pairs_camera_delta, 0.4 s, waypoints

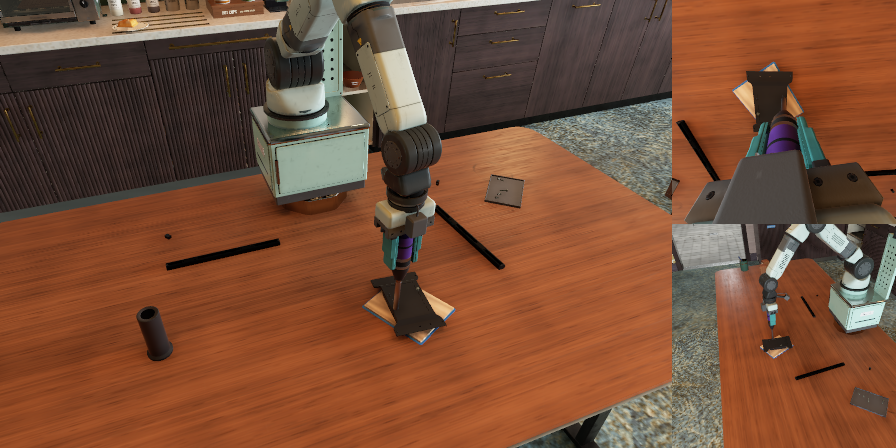R 120 61 899, 0 81 59, -90 26 -36, 37. Camera 1505, -1 -80 -59

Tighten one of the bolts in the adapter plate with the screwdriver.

position x=+0 y=+2 z=+3 rotation rx=+0.0 ry=+0.1 rz=-0.1 grip=-10
